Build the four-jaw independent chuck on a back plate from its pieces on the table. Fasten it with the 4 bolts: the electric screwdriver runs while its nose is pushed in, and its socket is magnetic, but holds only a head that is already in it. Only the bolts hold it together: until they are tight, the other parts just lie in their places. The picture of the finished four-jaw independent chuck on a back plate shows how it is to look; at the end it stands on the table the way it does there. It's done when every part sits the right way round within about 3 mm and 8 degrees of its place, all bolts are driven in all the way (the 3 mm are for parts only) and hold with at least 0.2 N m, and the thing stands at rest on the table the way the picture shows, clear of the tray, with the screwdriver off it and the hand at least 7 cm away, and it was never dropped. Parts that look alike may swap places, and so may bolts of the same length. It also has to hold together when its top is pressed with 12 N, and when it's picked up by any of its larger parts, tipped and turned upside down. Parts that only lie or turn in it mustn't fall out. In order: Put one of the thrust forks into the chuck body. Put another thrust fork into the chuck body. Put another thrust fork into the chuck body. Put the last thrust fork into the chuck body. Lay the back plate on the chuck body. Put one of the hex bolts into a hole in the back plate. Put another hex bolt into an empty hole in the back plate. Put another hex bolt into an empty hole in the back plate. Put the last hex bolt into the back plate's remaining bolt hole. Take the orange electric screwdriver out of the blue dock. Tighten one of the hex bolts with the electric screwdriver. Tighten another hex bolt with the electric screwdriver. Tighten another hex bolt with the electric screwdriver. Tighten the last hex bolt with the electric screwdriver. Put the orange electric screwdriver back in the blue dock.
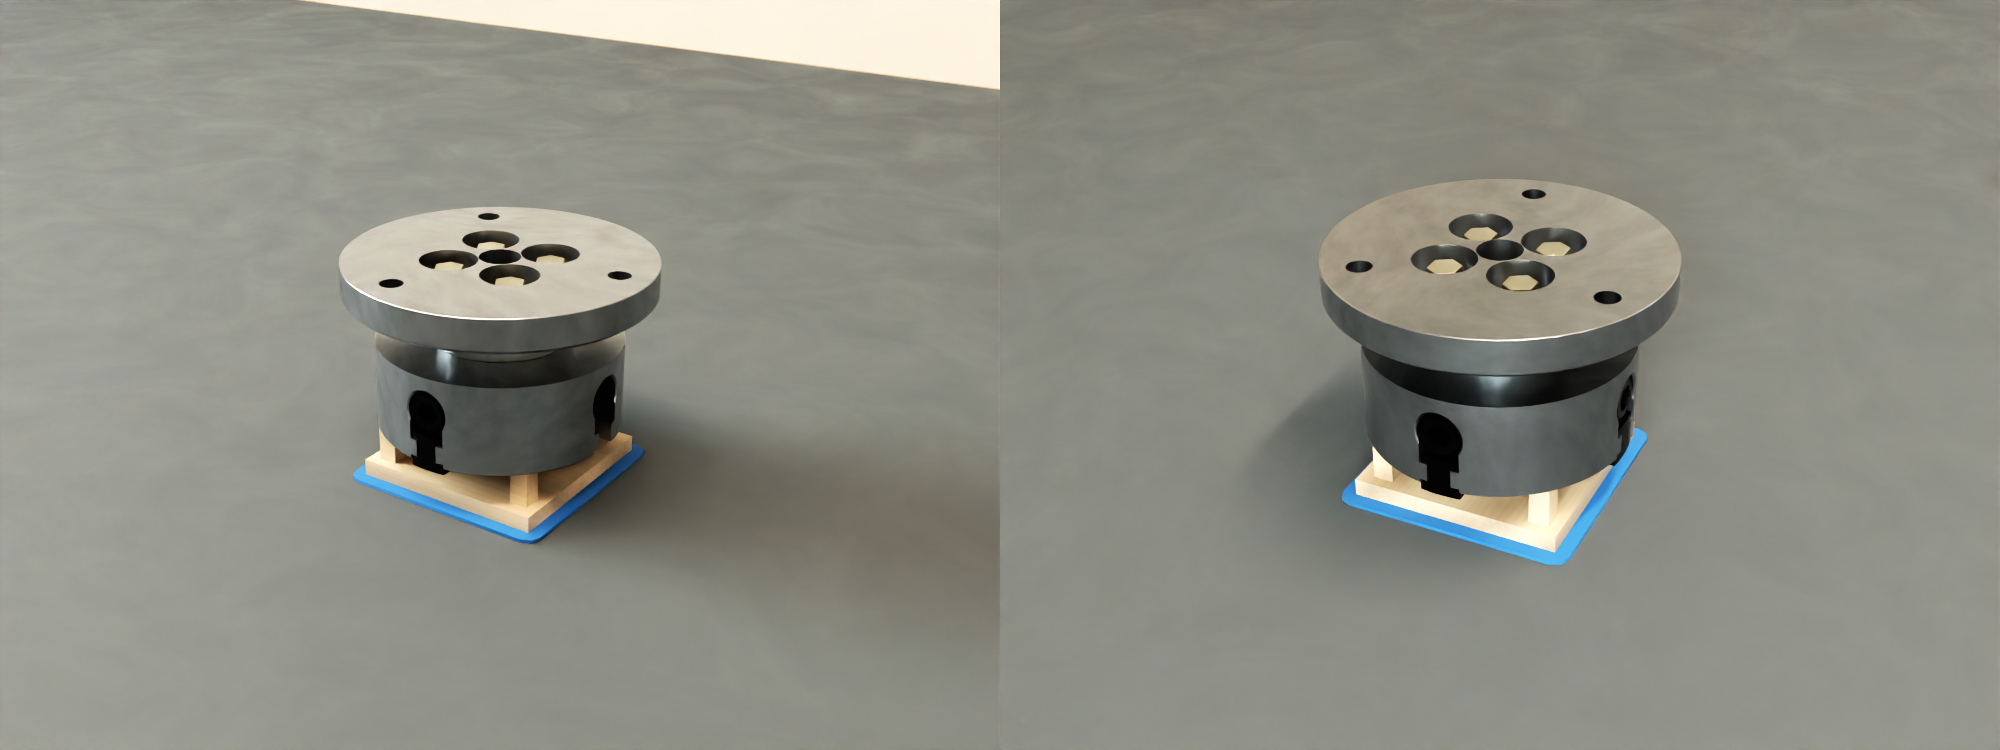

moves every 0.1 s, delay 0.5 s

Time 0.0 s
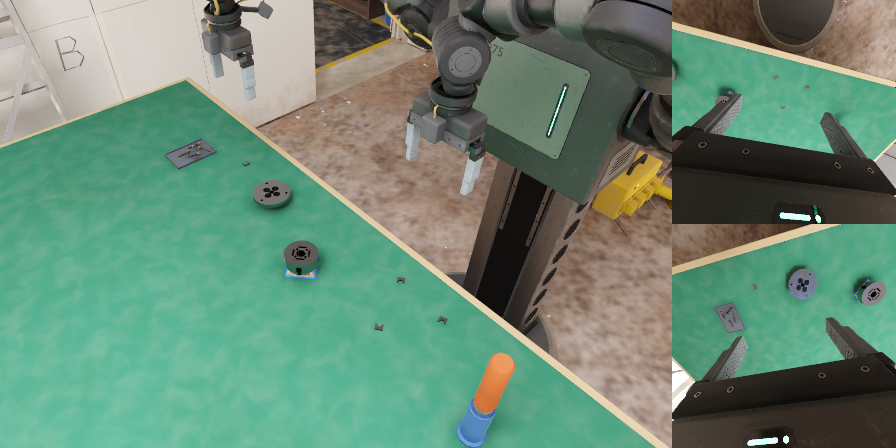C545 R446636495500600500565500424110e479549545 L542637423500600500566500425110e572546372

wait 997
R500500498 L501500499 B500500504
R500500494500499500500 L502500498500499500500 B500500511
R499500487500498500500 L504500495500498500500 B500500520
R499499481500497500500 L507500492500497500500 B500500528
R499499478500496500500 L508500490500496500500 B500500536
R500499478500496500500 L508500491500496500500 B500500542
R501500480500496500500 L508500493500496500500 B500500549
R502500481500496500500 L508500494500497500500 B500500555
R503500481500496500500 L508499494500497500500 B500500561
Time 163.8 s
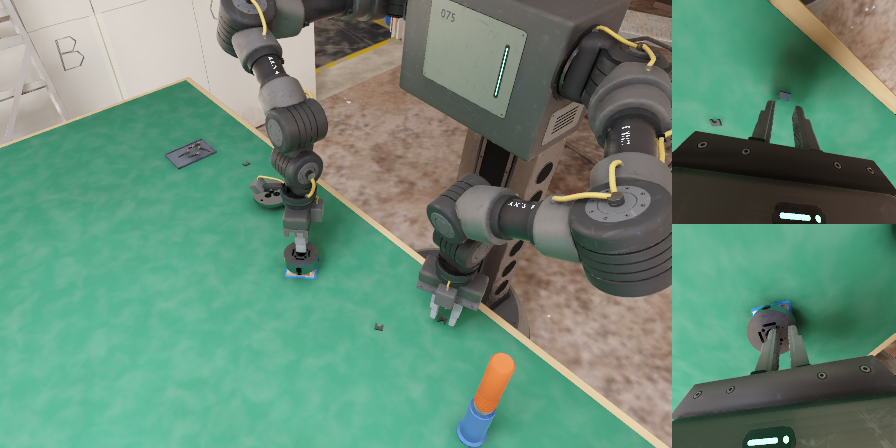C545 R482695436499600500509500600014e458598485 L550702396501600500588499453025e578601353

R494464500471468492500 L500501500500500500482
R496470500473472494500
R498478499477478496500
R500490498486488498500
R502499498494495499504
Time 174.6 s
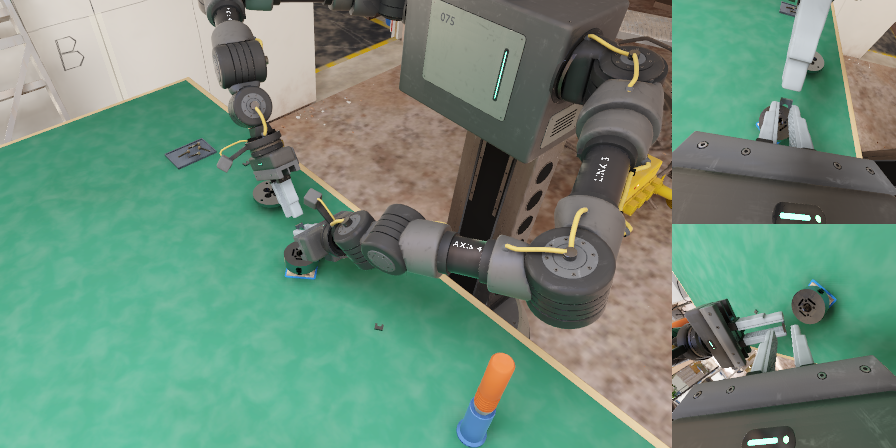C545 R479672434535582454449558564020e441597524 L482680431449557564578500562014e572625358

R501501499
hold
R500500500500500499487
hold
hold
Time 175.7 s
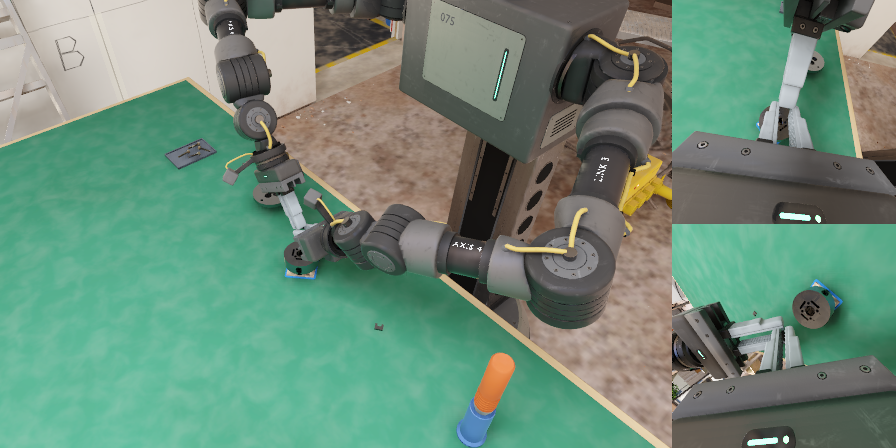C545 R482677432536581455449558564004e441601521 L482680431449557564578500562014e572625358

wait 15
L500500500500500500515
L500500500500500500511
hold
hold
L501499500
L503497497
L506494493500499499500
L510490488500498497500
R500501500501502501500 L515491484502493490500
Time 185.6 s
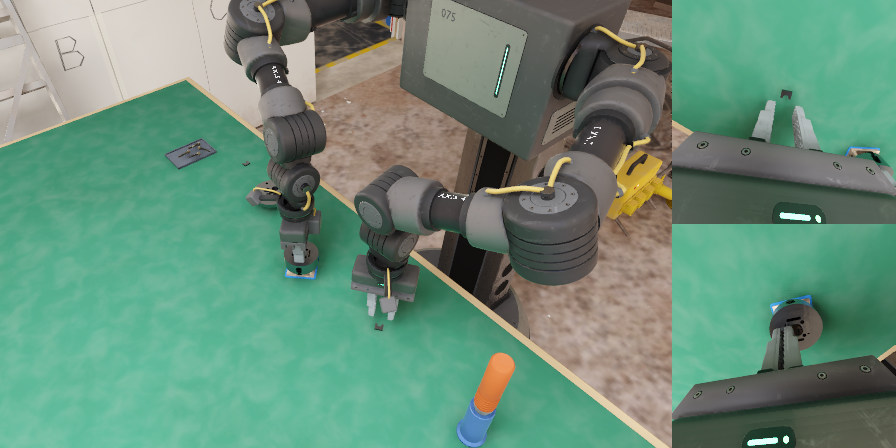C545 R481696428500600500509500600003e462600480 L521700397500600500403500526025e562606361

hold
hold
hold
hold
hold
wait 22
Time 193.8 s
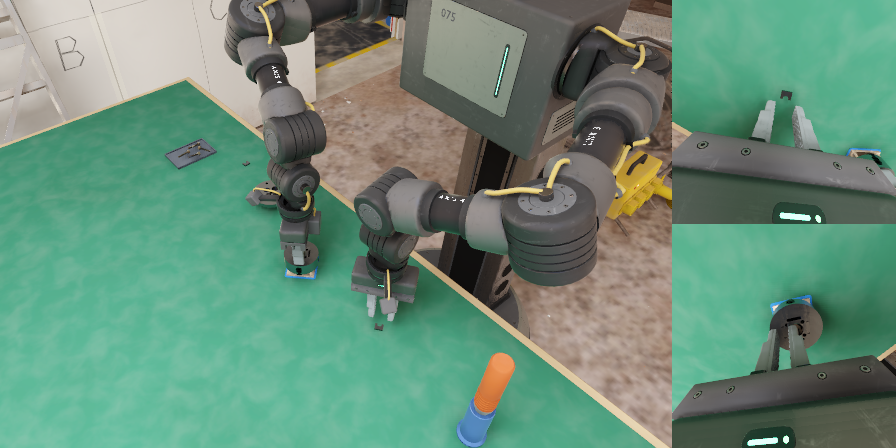C545 R481696428500600500509500600014e462600479 L521701397500600500403500525025e562607361

R494464513475468489500 L499503502
R494463515472467491500e466495576 L499501501500500500482
R495467513472471493500
R498473510474475496500
R499484505481483497500
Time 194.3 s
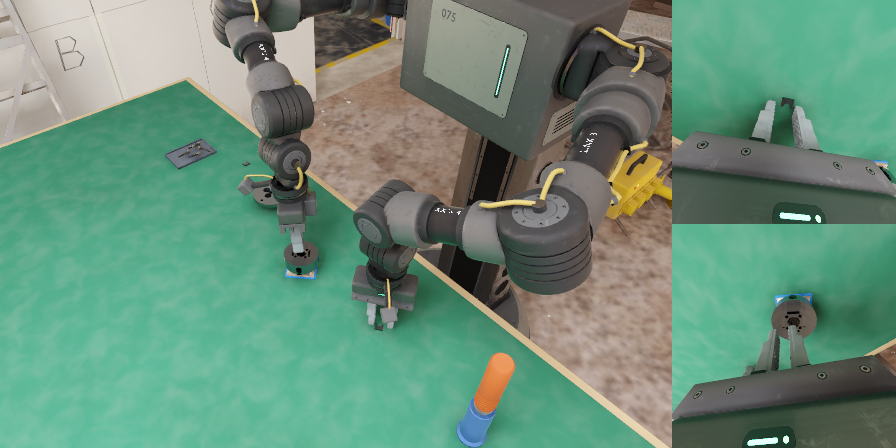C545 R481686430509599488491512599014e456595488 L522707397501600500403501524025e562611362

R501495501491491498500
R502502498
R502502498500500500500
hold
hold
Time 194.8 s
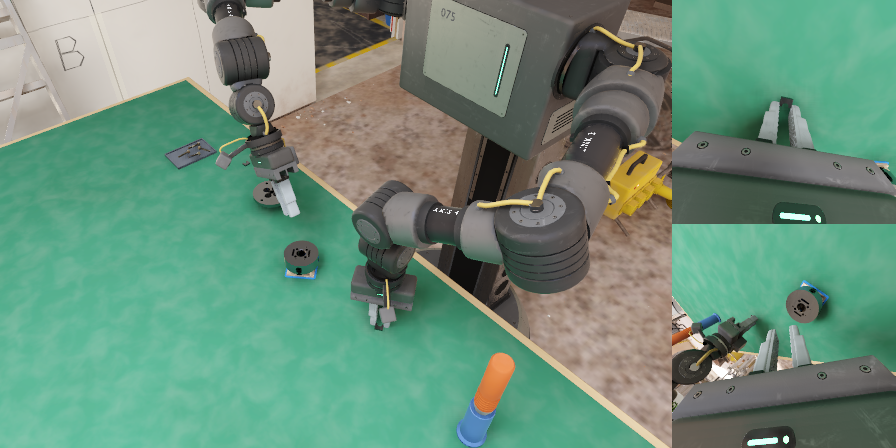C545 R478671436533584457451554568017e441594521 L521707397501600500403501524015e562612362

hold
hold
hold
hold
hold
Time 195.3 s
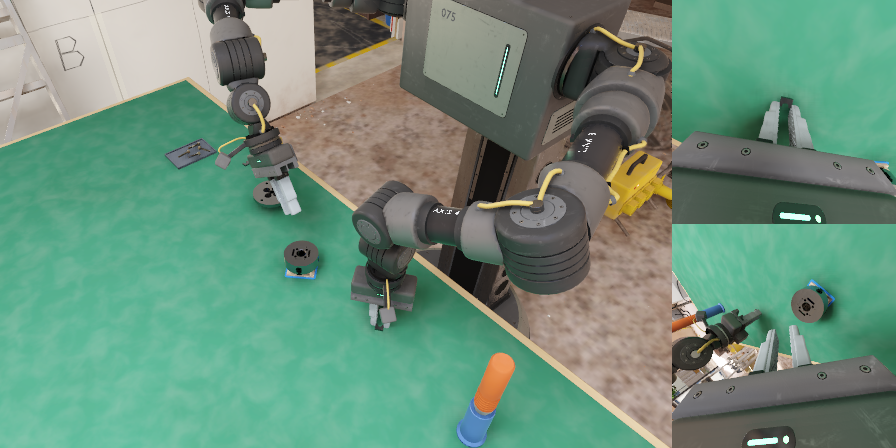C545 R479671435535582455449557564017e440596525 L521707397501600500403501524014e562612362

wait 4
L500496500
L499492501500501501500
L495484505503510503500
L490479510506521507500
L482477516509534512500
L475480522511543516500
L471482525510548521500e514497492
L470482525508548524500
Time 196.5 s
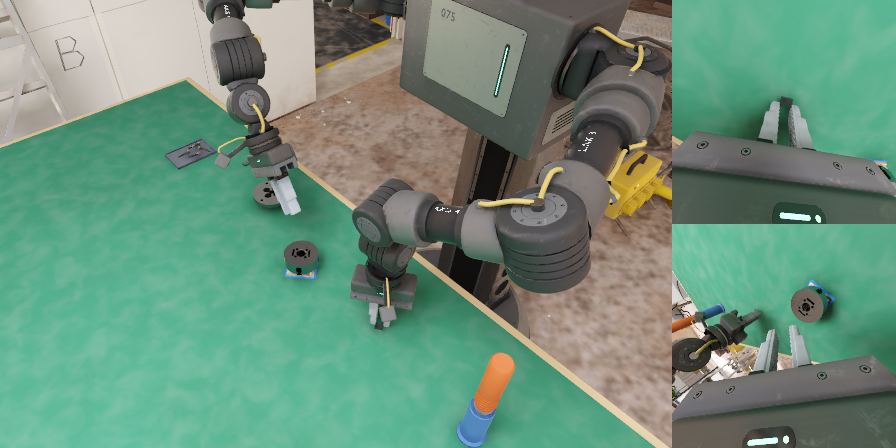C545 R478671435535582455449557564017e440596525 L521706397500600499403500524014e562611362

L470482526506547527500
L470483527504546529500
L469482527502544532500
L469482527500542534500
L469482528498540537500
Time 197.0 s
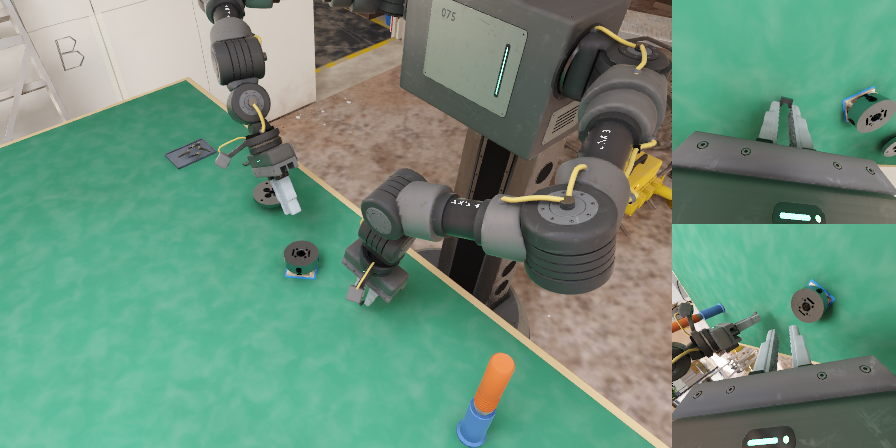C545 R479670435535582455449557564017e440596525 L512696405485597518434476571014e567607358

L469482527497537539500
L473484524496532537500e499513502
L476486520495526533500
L483490515496518525500
L489493510498511516500
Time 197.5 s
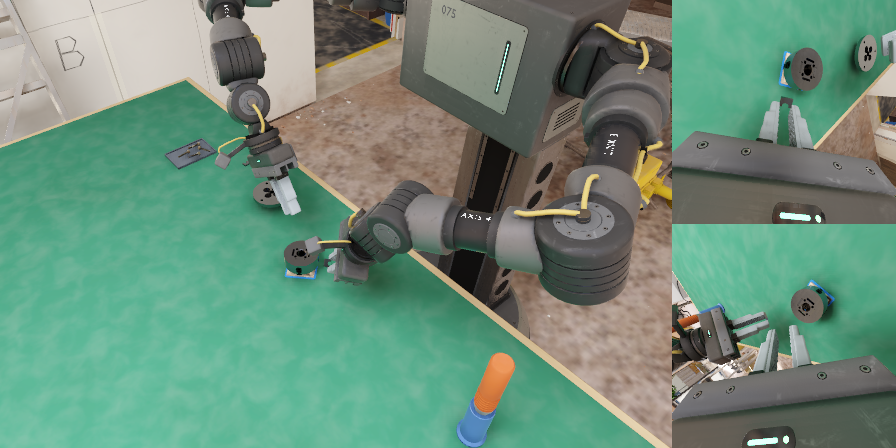C545 R479671435535582455449557564017e440595525 L496688419464582544519460590014e571610356

L495497505
L498499502500502503500
L500500501
hold
hold
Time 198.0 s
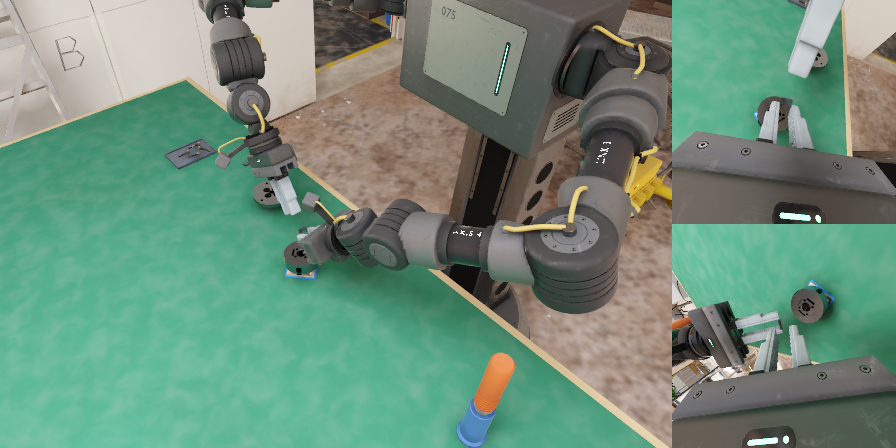C545 R478671435535582455449557564017e440596525 L484680430450561562575494566014e570616358

hold
hold
hold
hold
hold
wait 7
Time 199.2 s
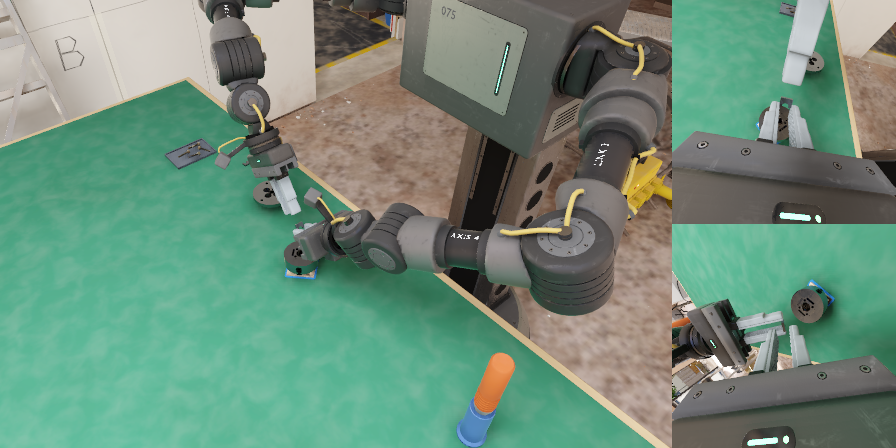C545 R479671435535582455449557564017e440596525 L482679431449557564578500562014e570617358

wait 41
R502503498
R504506497500500500503
R506509495500501499500
R506510494500502499493
R505510494
R504509495
R503506497
R502504498500501500500
hold
hold
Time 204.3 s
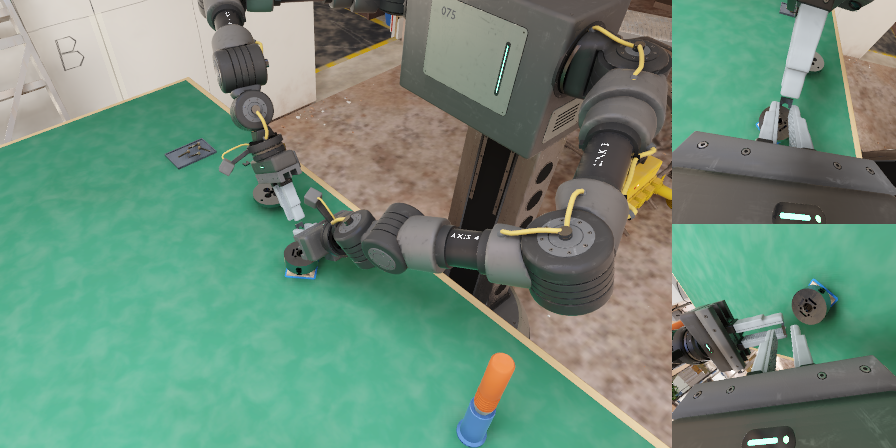C545 R480674434536582454450558565020e441598523 L482679431449557564578500562014e570617358

hold
R500500500500500500487
hold
hold
hold
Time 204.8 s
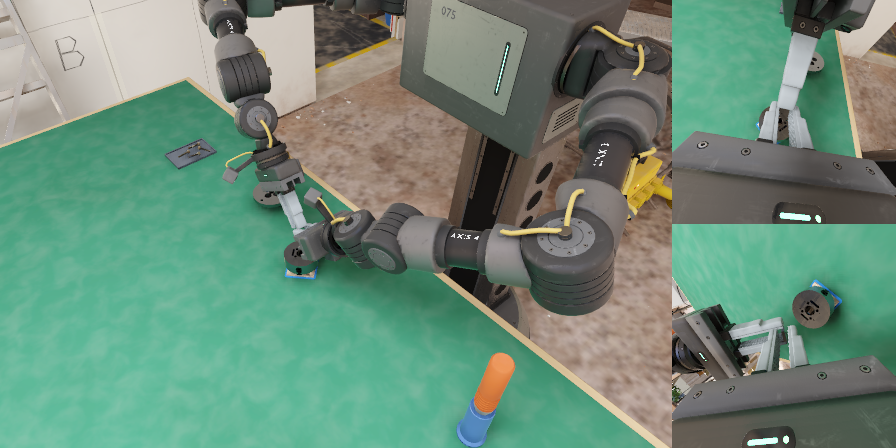C545 R482677432535582454451558565013e441601521 L482679431449557564578500562014e570617358

hold
hold
hold
hold
hold
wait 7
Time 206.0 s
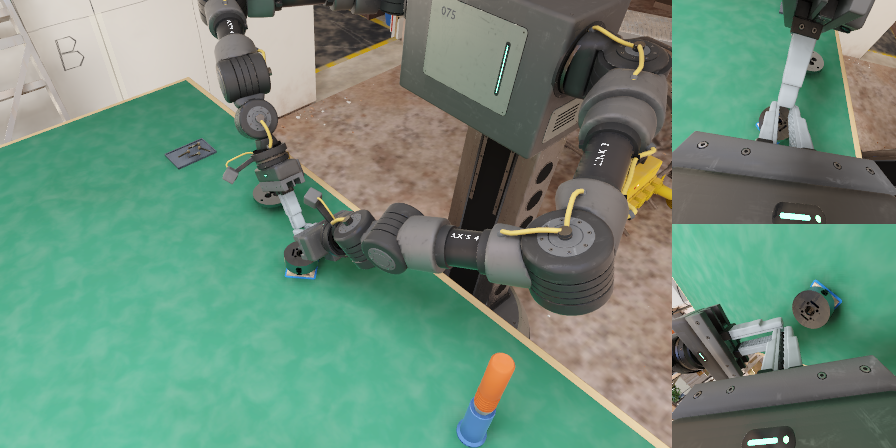C545 R482677432535582454451558565004e441601521 L482679431449557564578500562014e570617358

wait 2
L500500500500499500515
L500500500500499500511
hold
L500500500500500500500
hold
L501499499
L503497496
L508492491500499499500
L513488486501497496503
R501501500500498502500 L519485480506489486500
R502503500501495506500 L524486476512478473496
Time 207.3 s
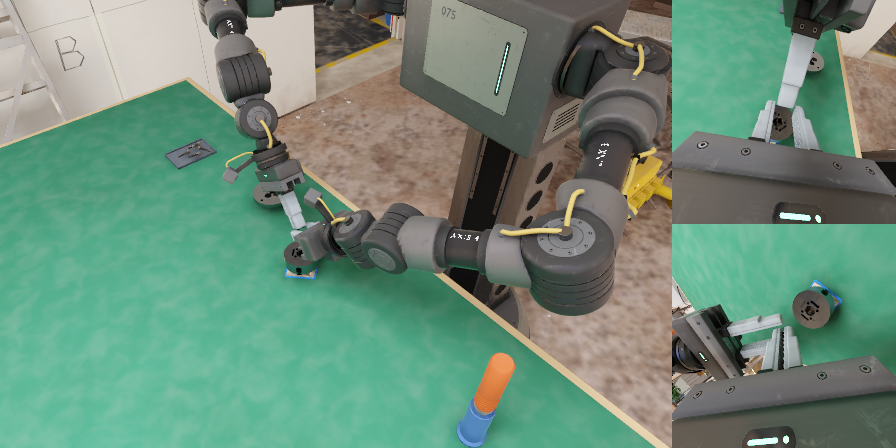C545 R482677432535582454451558565004e441601521 L482679431449557564578500562025e570617358

R503508499504488514500 L527487474516468463500
R505513498508481523500 L528486474517464460491
R506516498511475528500 L529487474516462460500e517475493
R506516499513472529500e533470435 L530488473515460461500
R505515500515471527500 L528489475513460465500
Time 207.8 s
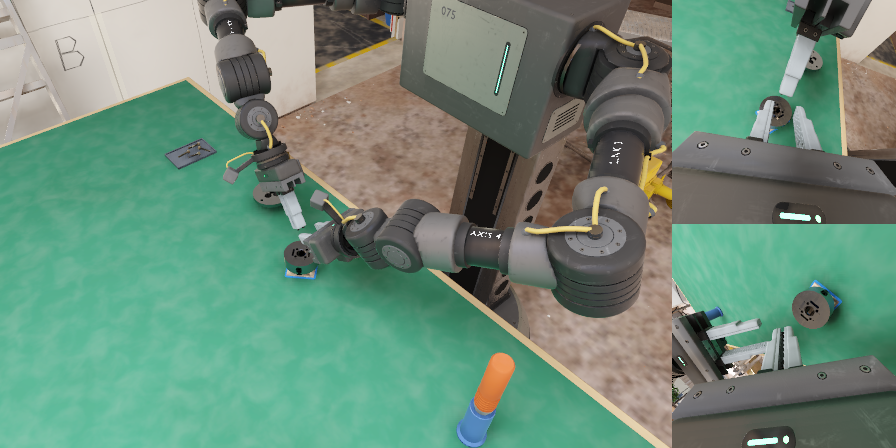C545 R482677432535582455449557565004e441600521 L488675425450560562571487569028e575613355

R504513500517471526500 L524489479511464470500
R503516501517473522500 L519495484508472476500
R501514500515478517500 L512496489505481484503
R500512500511486510500 L506498494502490492500
R500509501505493505500 L502499499501496497500
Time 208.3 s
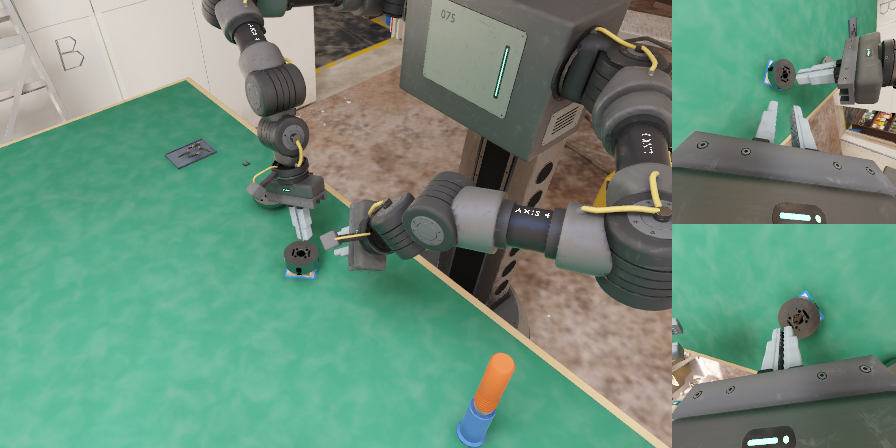C545 R484684431512597478413521544004e450591500 L502668411459576551494442581019e585603350

R501505502 L500499500500499499496
hold
hold
hold
hold
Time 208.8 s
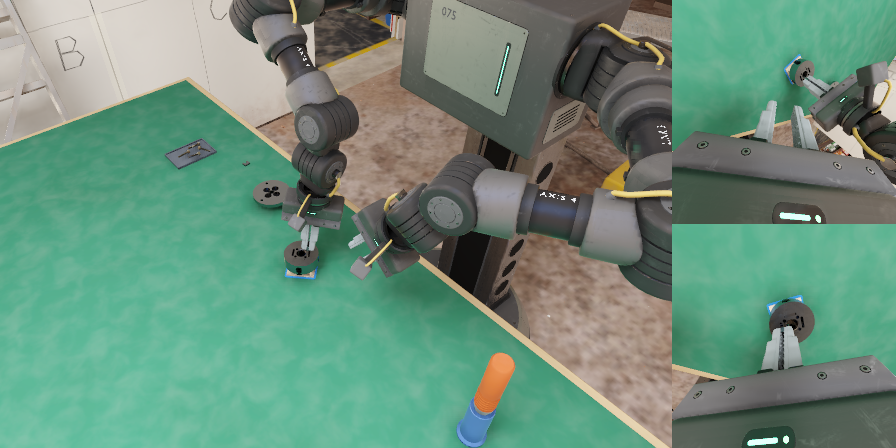C545 R485691431487599501401487510004e469586474 L509666405464582545449443564022e590597349

hold
hold
hold
hold
hold
